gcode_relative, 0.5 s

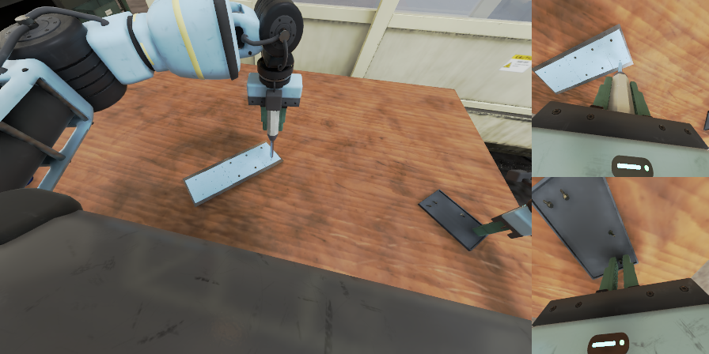R 447 -509 779, 0 0 -100, 52 -85 0, 11. L 552 78 922, 0 0 -100, 16 -99 0, 30. Base. Camera 198 15 1243, 51 12 -85, 22 -97 0

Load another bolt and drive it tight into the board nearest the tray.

T1 G91 G1 X0.4 Y0.0 Z-3.3
T2 G91 G1 X0.0 Y0.0 Z0.0 A0.0 B0.0 C0.0 S14.5
